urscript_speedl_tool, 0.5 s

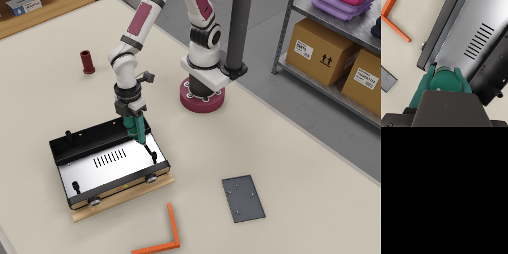R -145 795 647, 5 99 -15, -76 14 64, 35. Camera 970, 1 76 65, 100 -1 0

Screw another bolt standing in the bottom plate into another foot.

speedl(in_tool([-0.026, -0.015, -0.007, -0.07, 0.21, -0.23]), a=5)
rq_move(255)
